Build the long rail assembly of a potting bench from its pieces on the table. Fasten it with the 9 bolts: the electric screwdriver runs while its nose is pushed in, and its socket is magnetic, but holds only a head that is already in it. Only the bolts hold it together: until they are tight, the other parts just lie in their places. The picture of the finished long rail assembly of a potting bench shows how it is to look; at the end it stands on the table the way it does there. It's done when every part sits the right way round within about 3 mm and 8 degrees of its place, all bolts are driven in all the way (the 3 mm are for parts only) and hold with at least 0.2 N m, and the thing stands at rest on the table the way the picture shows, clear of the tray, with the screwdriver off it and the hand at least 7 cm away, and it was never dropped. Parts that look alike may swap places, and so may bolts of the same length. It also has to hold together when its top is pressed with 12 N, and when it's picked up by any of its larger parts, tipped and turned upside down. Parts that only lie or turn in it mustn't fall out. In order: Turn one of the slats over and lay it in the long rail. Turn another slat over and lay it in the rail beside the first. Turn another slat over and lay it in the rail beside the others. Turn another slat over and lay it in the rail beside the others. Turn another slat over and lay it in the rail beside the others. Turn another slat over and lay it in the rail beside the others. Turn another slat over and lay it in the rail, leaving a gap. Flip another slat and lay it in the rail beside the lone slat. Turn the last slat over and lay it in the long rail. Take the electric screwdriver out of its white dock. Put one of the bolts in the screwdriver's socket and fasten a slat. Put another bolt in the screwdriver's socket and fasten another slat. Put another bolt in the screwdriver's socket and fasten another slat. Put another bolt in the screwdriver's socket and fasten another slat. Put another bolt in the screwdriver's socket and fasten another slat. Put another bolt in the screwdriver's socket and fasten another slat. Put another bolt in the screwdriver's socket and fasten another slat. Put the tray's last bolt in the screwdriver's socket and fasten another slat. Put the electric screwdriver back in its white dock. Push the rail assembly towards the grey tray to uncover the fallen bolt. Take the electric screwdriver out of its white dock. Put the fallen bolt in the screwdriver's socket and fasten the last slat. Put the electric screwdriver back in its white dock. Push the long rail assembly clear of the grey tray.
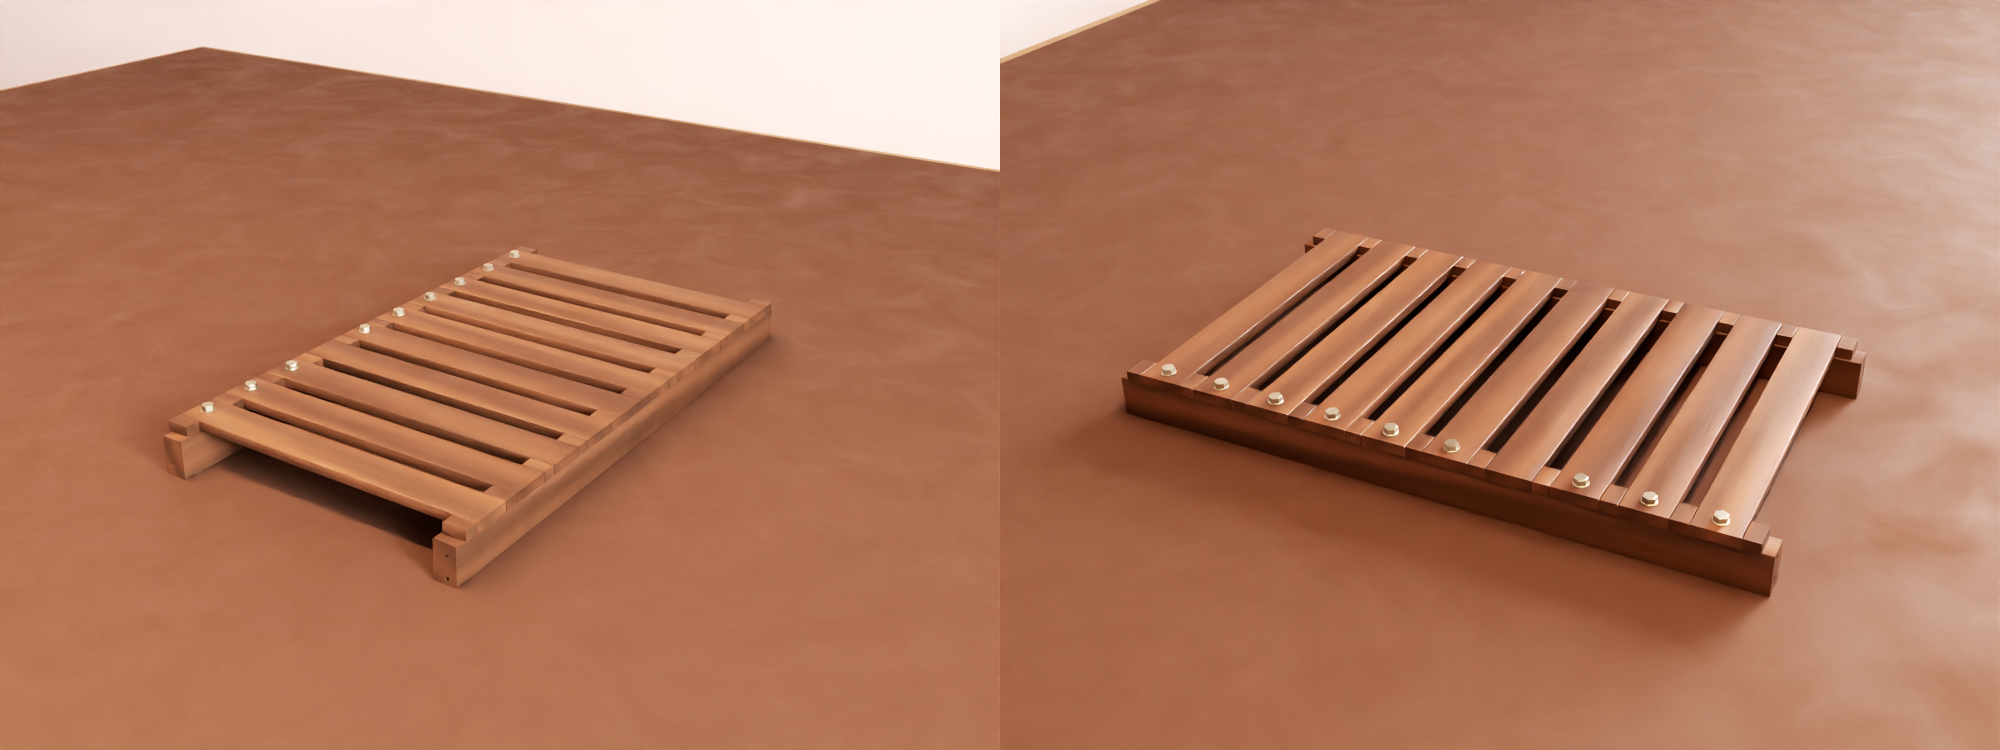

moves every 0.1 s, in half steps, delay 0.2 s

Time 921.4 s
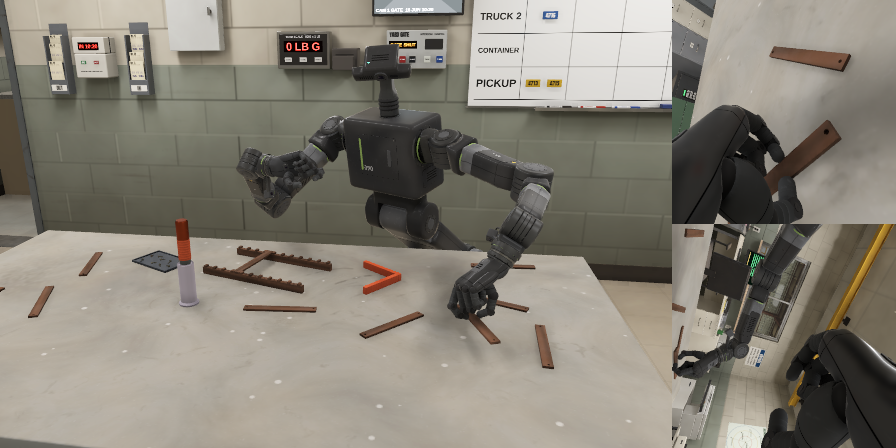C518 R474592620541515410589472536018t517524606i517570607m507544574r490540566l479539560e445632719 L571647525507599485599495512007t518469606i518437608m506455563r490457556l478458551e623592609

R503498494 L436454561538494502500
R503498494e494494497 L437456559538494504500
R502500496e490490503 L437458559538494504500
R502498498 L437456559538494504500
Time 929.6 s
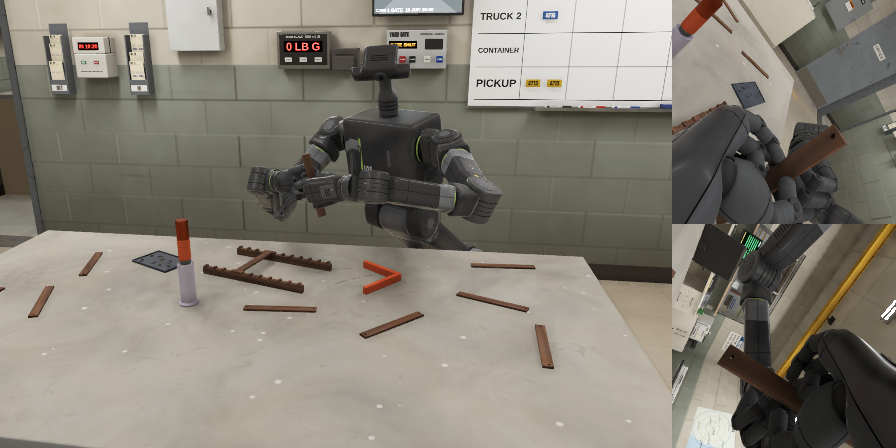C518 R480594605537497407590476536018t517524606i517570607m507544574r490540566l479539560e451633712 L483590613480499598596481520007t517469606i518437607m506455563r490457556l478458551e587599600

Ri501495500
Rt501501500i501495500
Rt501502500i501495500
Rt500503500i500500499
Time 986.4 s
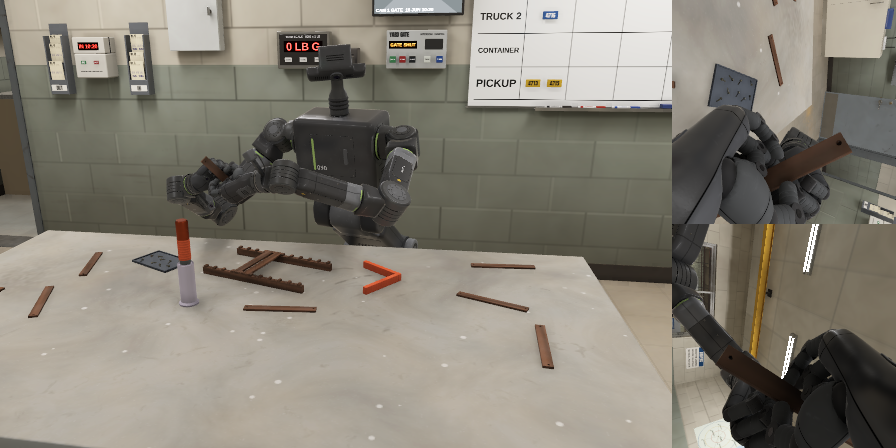C518 R422597627554500416562432539007t517531606i518562608m507545563r490543556l478542551e398641727 L420590634446474580572436527016t517475607i517432608m506456565r490458558l478459552e533608625

Lm500501505l500500503
R502496504 L509500491m500501504r500500502l500500502
R499496510 L519502476r500501503l500500502
R495496511e491496511 L526504465r500500502e515496494
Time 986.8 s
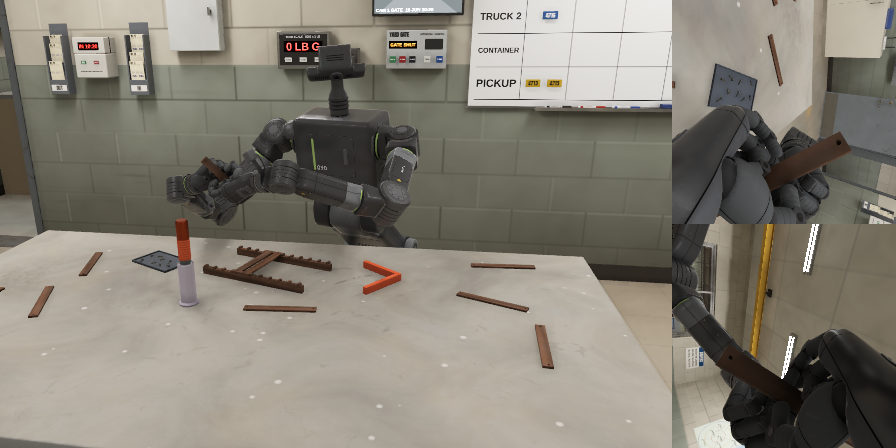C518 R421597627554500416562432540007t517531606i518562608m507545563r490543556l478542551e398641727 L420590634446474580572436527018t517476607i517430608m506456573r490459562l478460557e533608625

R494498513 L529506463r500500502l500500501
R499502508504500502500 L524508469496500498500
R508508503509502505500 L517510476491500493500
R514514498517504510500 L515514474484498486500
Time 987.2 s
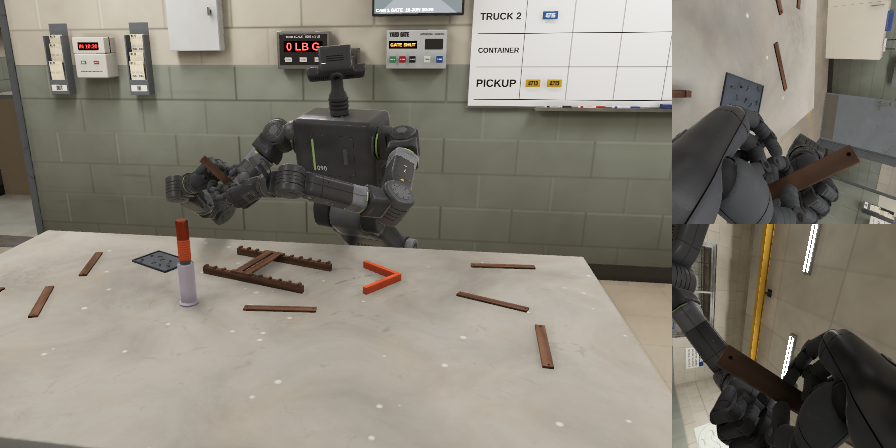C518 R420597629554500416562432539007t517531606i518562608m507545563r490543556l478542551e397640729 L425592627446474580572436528017t517476607i517430608m506457574r490460565l478461559e536608624

R521520496527504513500 L518520466476498481500
R525524493530504516500 L521524458470498478500
R525528493532506518500 L523524456469498476500
R525528493530506518500 L523524456469498476500
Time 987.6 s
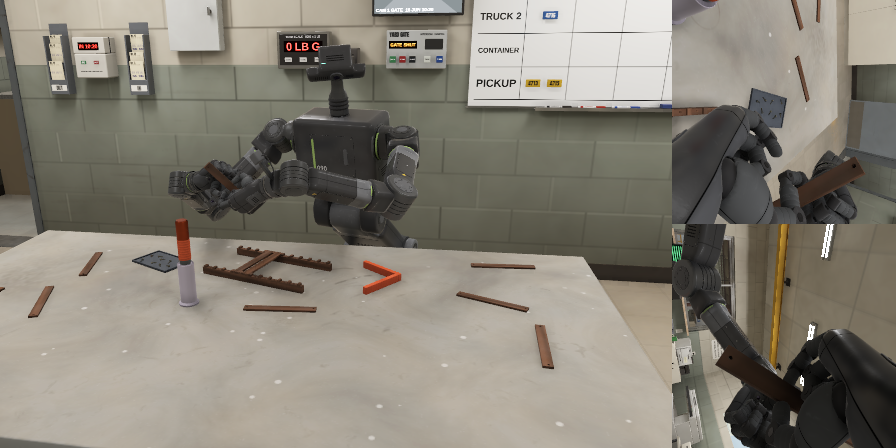C518 R423602629551517416568432528007t517531606i518562608m507545563r490543556l478542551e393638732 L428597620443491582564433537017t517476607i517430608m506457574r490460566l478461559e538604622

R525528493530506516500 L525524457468498478500
R525528493532506516500 L523526456468498478500
R523530491532506518500e471454491 L521526456471498476500
R525530491530506518500 L519528456471498476500
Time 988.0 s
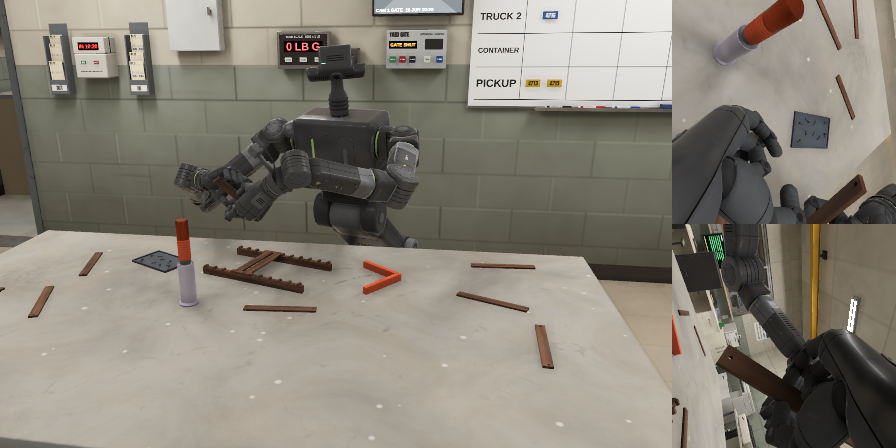C518 R427609628544541420577436510007t517531606i518562608m507545563r490543556l478542551e387631733 L433604610443519580553434553017t517476607i517430608m506457574r490460566l478461559e538595620

R525530491530506516500 L519528458469500476500
R525532493532506516500 L519528458469498476500
R523530493532506516500 L519524460468498478500
R523530491530506518500 L521526460468498478500
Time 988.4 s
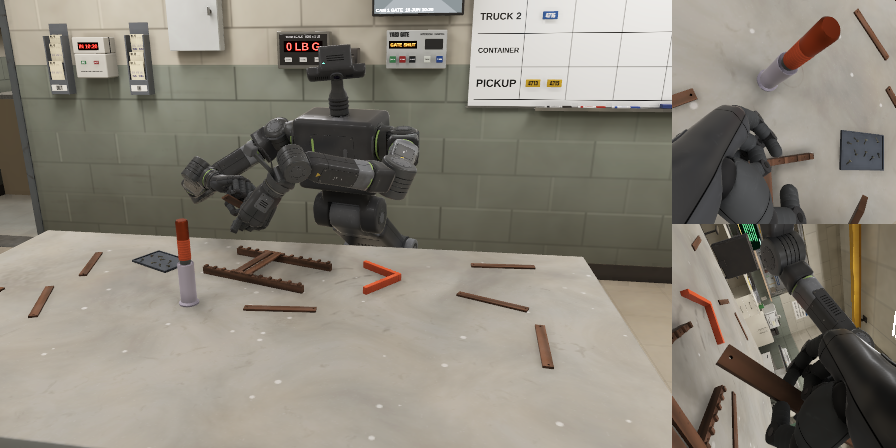C518 R431617626535563431584446493007t517531606i518562608m507545563r490543556l478542551e382622730 L437612600448545573541439567017t517476607i517430608m506457574r490460566l478461559e537589620

R523530489530506518500 L521526460471498476500e492474501
R525532489532508516500 L521528460471498476500
R527532489532508516500 L521526458469498476500
R525530489530506518500 L521526460468498478500
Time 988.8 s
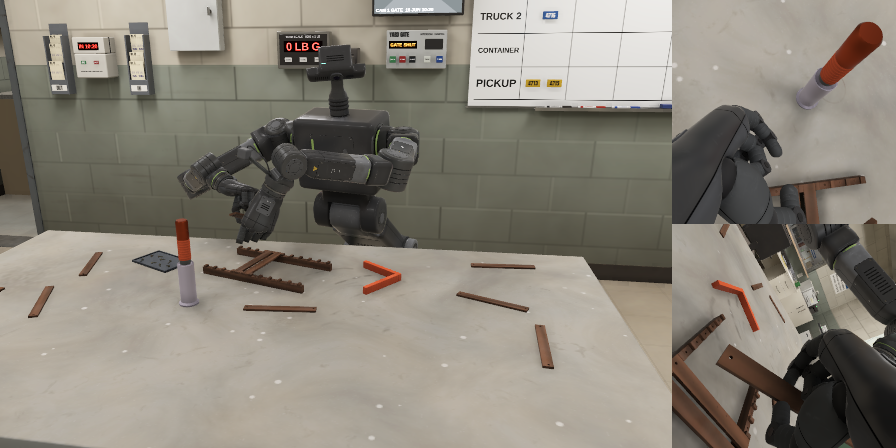C518 R435624625523581446589460478007t517531606i518562608m507545563r490543556l478542551e381616722 L442620590456567560531449580017t517476607i517430608m506457574r490460566l478461559e535584620

R525530489530506518500 L519528462468498478500
R525530489530506518500 L519530462469498476500
R525532489532506516500t500503498e527474443 L519530460469498476500
R525532489532506516500 L521530460470498478500
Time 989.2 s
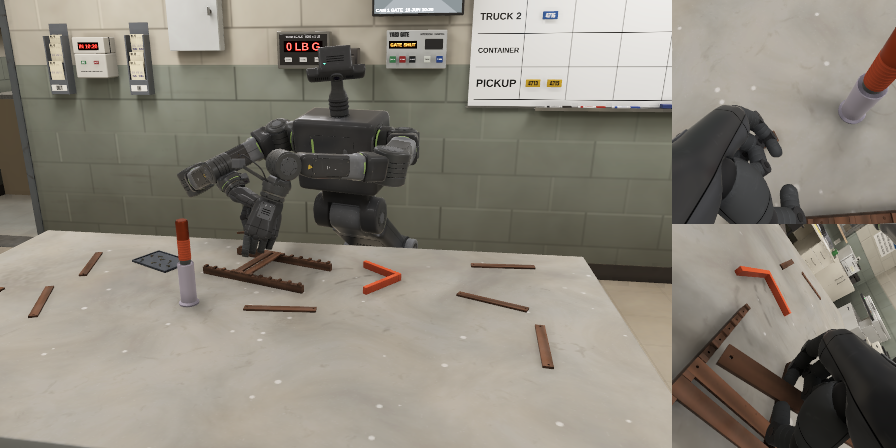C518 R440631624510593466591478466007t517531606i518562608m507545563r490543556l478542551e384611711 L447627579469585542522464590017t517476607i517430608m506457574r490460566l478461559e533581620

R525530489530506518500 L521530460470498478500
R525532489530506518500 L519530462469498476500
R523532489530506516500 L516526464469498476500
R519528490525506513500 L516522470474498481500
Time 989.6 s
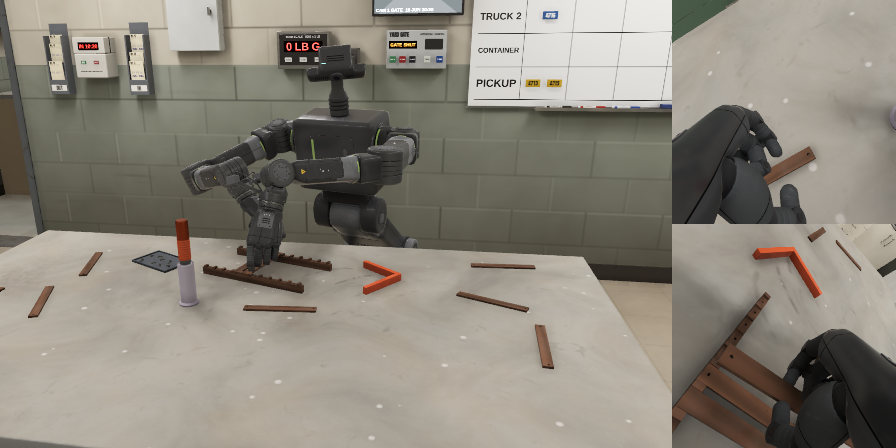C518 R444638622497599488591498459007t517531606i518562608m507545563r490543556l478542551e391606699 L452634569483596522516481597017t517476607i517430608m506457574r490460566l478461559e530581621

R515520492519504510500 L512518479482498486500
R508510497 L507510489489500493500
R504502500504500502500 L502502496494500497500
hold
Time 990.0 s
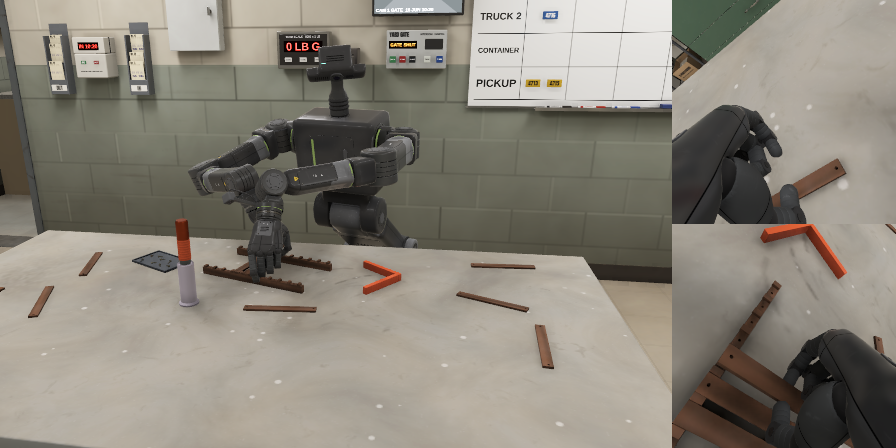C518 R448643621489599505590512457007t517531606i518562608m507545563r490543556l478542551e399604689 L456639562496600506513495599017t517476607i517430608m506457574r490460566l478461559e527582622

R502498502
hold
hold
hold
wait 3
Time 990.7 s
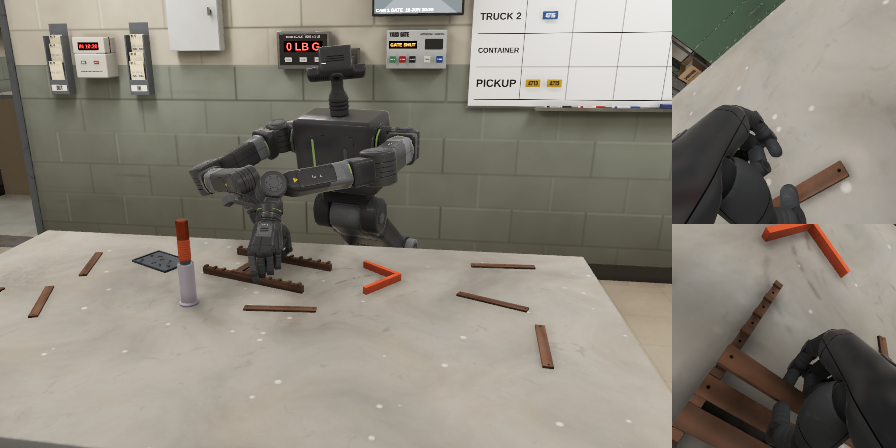C518 R448643621488599506589513457007t517531606i518562608m507545563r490543556l478542551e400604688 L456639561496600504513496599017t517476607i517430608m506457574r490460566l478461559e526582622

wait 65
R502502502498502502500
R502510500495502505500
R504518500493502507500
R504524502493502509500
R502526502495502507500
R500522502498500504500
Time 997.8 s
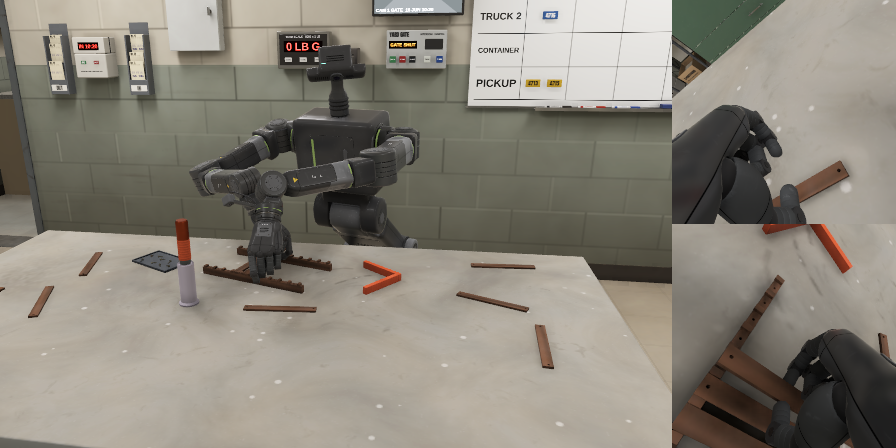C518 R448645621485599503589515456007t517531606i518562608m507545563r490543556l478542551e400605689 L456639561496600504513496599017t517476607i517430608m506457574r490460566l478461559e526582622

R502514502
R502506502
R504504500
R506504499
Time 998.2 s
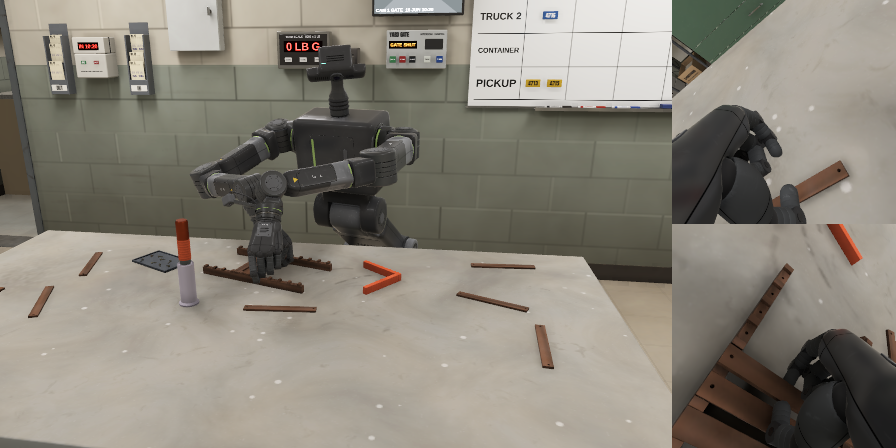C518 R448649621482598501588517455007t517531606i518562608m507545563r490543556l478542551e400606689 L456639561496600504513496599017t517476607i517430608m506457574r490460566l478461559e526582622

R506504499 L502498502
R504504500
R504504500498500498500
R506504501
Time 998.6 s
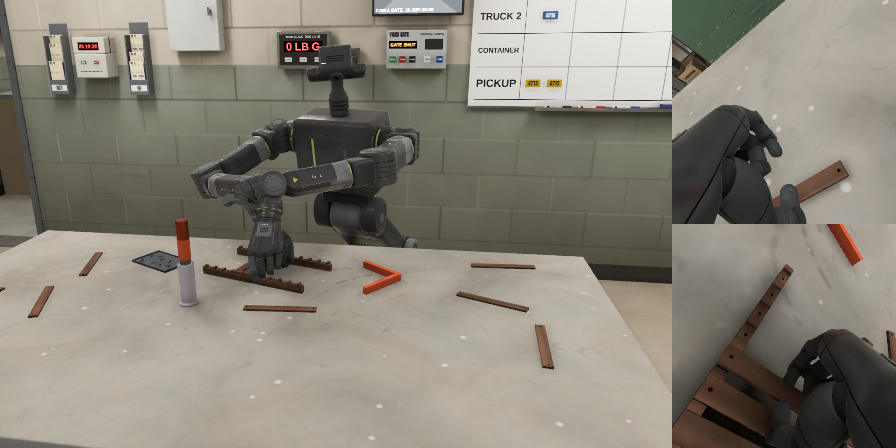C518 R449650620482598501588517455007t517531606i518561608m507545563r490543556l478542551e400607689 L456639562496600504514496599017t517476607i517430608m506457574r490460566l478461559e526582622

R506504501500500496500
R504504500501500494500
R504506500
hold
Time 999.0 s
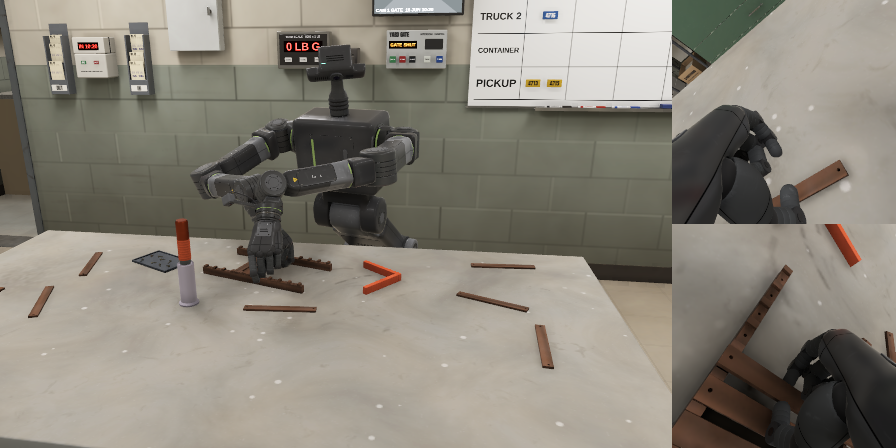C518 R449650620483599500588515455007t517531606i518561608m507545563r490543556l478542551e400607689 L456639562496600504513496599017t517476607i517430608m506457574r490460566l478461559e526582622

R504506500500500498500
R502506498
hold
hold
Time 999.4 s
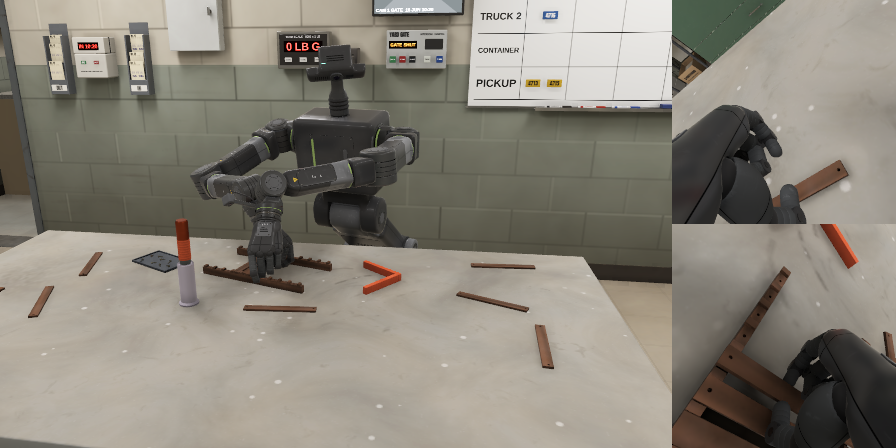C518 R449650620485599500588514455007t517531606i518561608m507545563r490543556l478542551e400607689 L456639562496600504513496599017t517476607i517430608m506457574r490460566l478461559e526582622

Rt500502499i501496498
R504506500t500501500i500499500
Rt500499500i500501500
Rt500498500i500502500
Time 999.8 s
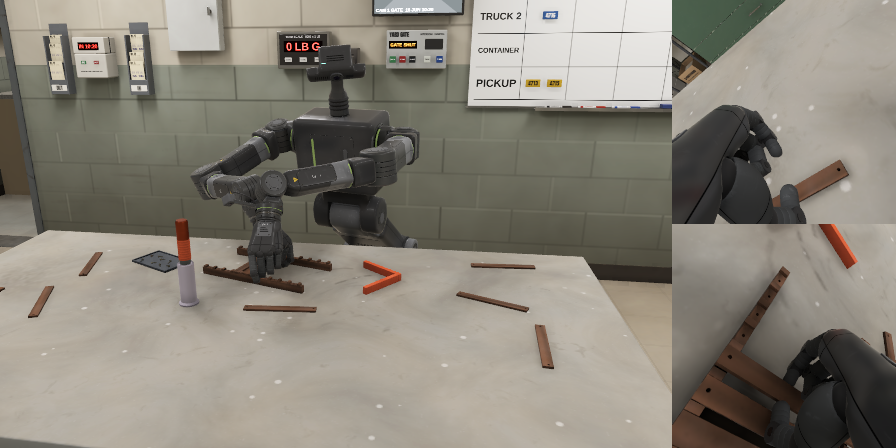C518 R449650620485599500588513455007t518531606i518561608m507545563r490543556l478542551e400608689 L456639562496600504513496599017t517476607i517430608m506457574r490460566l478461559e526582622

Rt500497500i500502500
Rt499497501i499503500
Rt499497501
hold
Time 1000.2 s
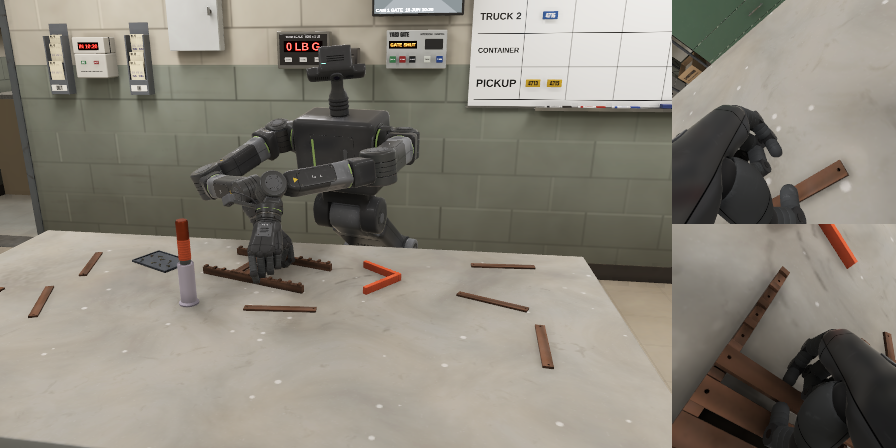C518 R449650620486599500588513455010t518529605i518563608m507545563r490543556l478542551e400608689 L456639562496600504513496599017t517476607i517430608m506457574r490460566l478461559e526582622

R500498502t499496501i500503499m500499503r500499502l500499501
R502484500t499495502m500499506r500500504l500500503
R502470500m500498507r500499504l501498504
R502460504t500500501m499500506r500497504l501498506
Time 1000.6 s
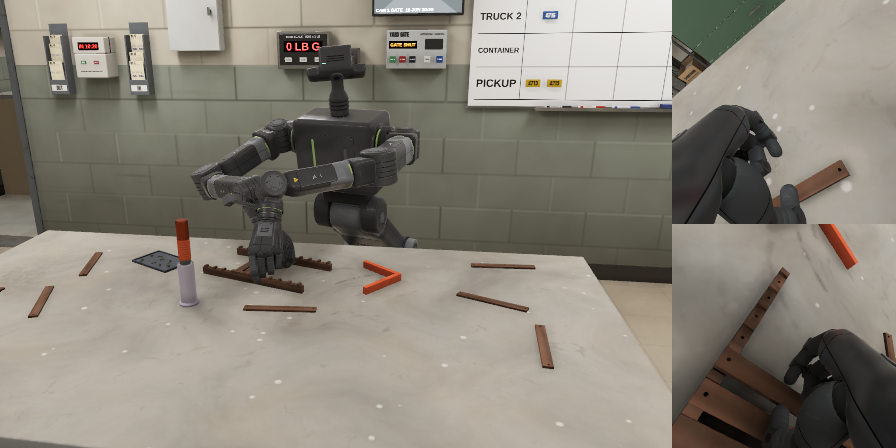C518 R449650620485599501588513455015t517526605i517567608m507544565r490543557l478541552e400607689 L456639561496600504513496599017t517476607i517430608m506457574r490460566l478461559e526582622

R499466506t500503500m499500505r500497504
Rr500499505l500499504
R500494502m500500502l500500502
Rr500500502
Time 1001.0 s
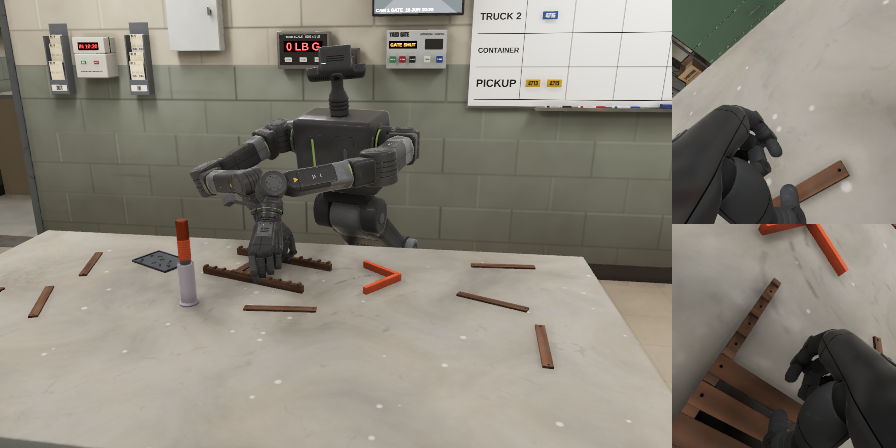C518 R449644620486599500588513455017t517524607i517568608m506544572r490540562l479539557e400605689 L456639562496600504513496599017t517476607i517430608m506457574r490460566l478461559e526582622

Rr500500501
hold
hold
hold
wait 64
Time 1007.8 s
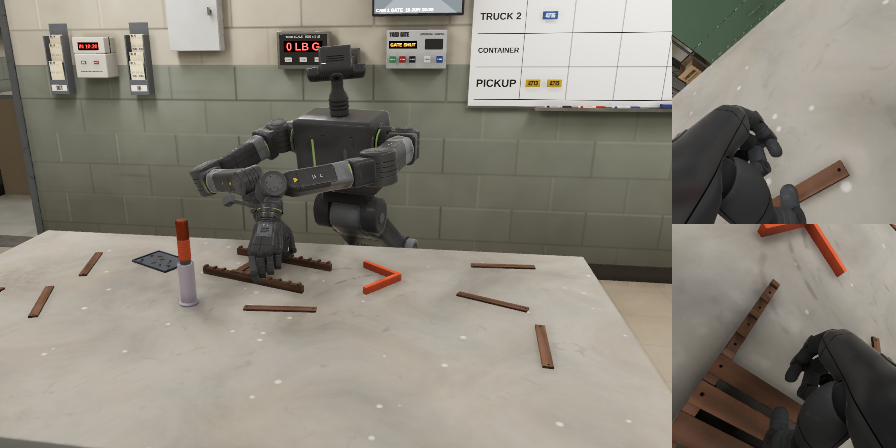C518 R449643620486599501588513455015t517526606i517568608m506543574r490540566l479539559e400605689 L456639562496600504513496599017t517476607i517430608m506457574r490460566l478461559e526582622

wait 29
L500504502
L500518500
L502540500e492518503
L504562502500502500500
L504568502
L504560504
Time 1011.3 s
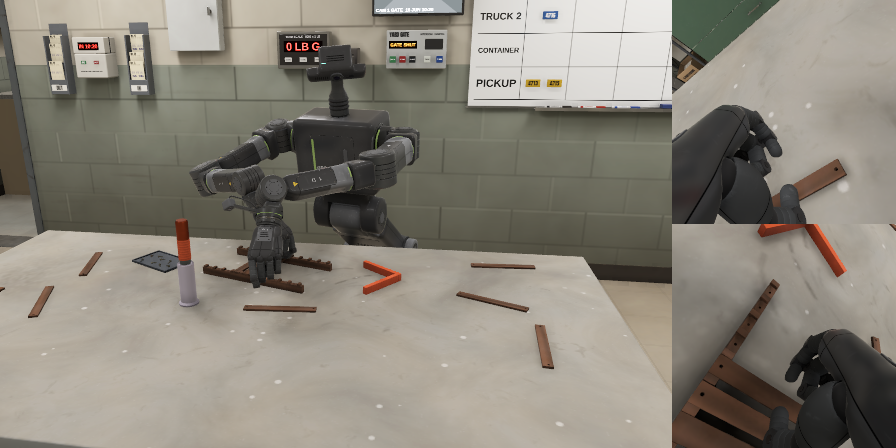C518 R449643620486599501588513455015t517526606i517568608m506543574r490540566l479539559e400605689 L456643561496600505513496599017t517476607i517430608m506457574r490460566l478461559e526584622

L502544504498500500500
L502532502
L502518502
hold
